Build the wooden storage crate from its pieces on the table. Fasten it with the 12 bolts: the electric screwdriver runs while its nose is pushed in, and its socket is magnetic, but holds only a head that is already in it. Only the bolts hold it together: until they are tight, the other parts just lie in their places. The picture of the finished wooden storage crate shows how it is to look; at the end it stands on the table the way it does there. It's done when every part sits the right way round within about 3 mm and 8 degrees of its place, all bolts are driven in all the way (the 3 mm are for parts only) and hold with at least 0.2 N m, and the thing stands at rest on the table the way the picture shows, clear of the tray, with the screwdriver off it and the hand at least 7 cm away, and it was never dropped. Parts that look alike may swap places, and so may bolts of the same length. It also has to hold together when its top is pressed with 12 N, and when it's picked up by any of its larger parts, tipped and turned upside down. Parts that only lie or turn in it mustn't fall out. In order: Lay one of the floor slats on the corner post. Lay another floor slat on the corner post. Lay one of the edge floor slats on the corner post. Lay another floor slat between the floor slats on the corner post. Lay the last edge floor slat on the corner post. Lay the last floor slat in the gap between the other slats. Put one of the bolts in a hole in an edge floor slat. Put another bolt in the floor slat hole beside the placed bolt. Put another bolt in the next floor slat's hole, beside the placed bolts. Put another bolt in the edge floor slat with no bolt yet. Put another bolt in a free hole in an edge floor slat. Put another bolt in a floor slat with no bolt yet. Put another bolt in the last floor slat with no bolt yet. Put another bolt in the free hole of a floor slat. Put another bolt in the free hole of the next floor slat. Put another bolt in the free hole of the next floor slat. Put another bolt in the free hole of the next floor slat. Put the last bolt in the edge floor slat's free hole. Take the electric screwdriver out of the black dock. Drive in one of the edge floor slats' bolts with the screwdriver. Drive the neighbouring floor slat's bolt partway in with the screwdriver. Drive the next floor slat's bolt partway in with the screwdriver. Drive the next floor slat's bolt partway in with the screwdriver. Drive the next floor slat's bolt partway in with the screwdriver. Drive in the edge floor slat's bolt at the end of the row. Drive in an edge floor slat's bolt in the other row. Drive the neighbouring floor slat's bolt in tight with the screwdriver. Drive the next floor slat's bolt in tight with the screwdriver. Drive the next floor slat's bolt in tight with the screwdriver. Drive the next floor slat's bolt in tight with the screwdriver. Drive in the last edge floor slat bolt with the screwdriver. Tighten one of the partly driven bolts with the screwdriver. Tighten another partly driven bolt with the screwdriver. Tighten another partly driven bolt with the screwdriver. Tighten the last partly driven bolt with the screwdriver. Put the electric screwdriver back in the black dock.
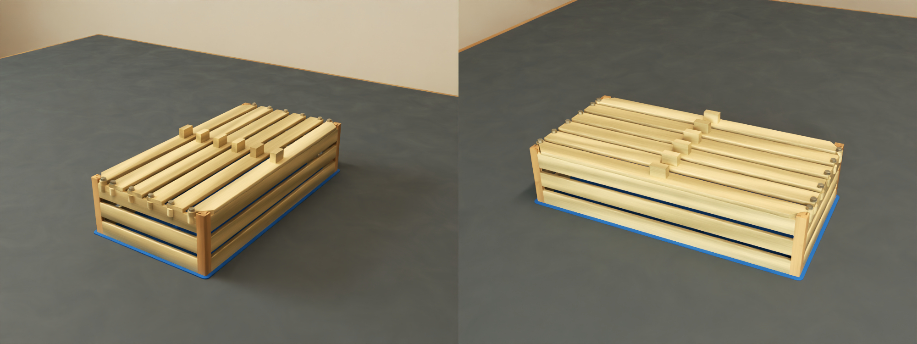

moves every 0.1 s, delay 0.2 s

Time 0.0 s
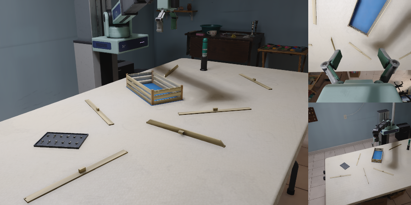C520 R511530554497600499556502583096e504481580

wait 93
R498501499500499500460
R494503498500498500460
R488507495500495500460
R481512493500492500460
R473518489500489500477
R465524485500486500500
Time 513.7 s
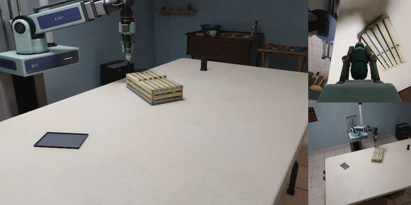C520 R463559616498600506599503485030e442509616

hold
R500504500
hold
hold
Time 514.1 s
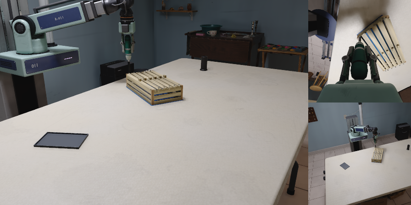C520 R463559616499600506599502485030e442509616

hold
hold
hold
hold
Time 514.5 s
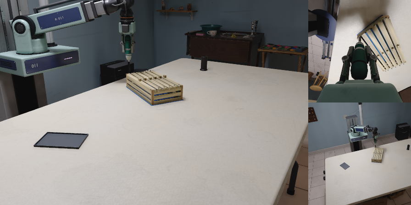C520 R463559616498600506599503485030e442509616

hold
R500504500
hold
hold
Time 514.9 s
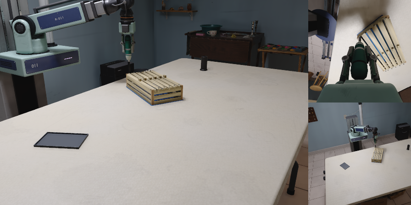C520 R463559616498600506599503485030e442509616

hold
hold
R500504499
hold
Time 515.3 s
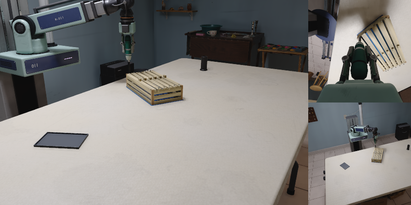C520 R463559616498600506599503485030e442509616

hold
hold
hold
hold
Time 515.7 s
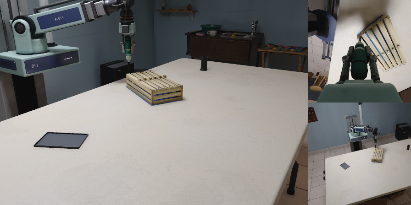C520 R463559616498600507599503485030e442509615

R500504500
hold
hold
hold
